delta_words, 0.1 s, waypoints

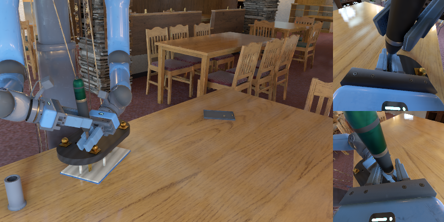R -222 359 788, 81 38 46, 47 6 -88, 37. L -224 437 778, -36 39 -85, -91 6 42, 14. Base. Camera 573, 1 38 92, 100 -3 0

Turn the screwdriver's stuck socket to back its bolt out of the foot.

R near 2 tipleft 1 close 1 L left 3 down 2 near 2 tipaway 0 open 10 B500500500
